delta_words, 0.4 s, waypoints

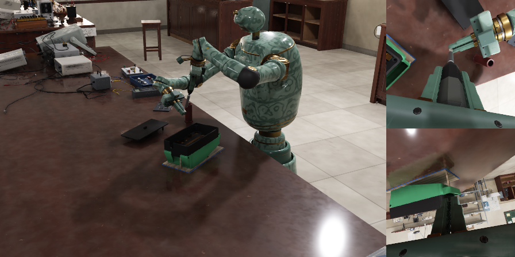R -56 725 2015, 55 52 -65, 76 0 64, 4. L -12 572 1965, -21 94 26, 0 -27 96, 29. Base. Camera 843, 0 37 93, 100 1 0

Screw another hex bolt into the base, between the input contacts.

R right 0 tipaway 0 close 4 L left 2 down 4 away 1 tipaway 1 ccw 3 tipright 1 close 10 B500499500
